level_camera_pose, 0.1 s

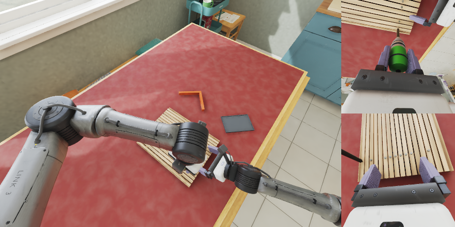R 149 637 175, -66 53 53, 63 0 78, 94. L 45 489 122, 0 100 0, 77 0 -63, 37. Base. Head 0 58. Camera 685, 0 84 54, 100 0 0
R537659294434553553563500578094 L511622280500600500577500437037 B500500500 E500500

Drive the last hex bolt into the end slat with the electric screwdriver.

L511622280500600500577500437028 E499500
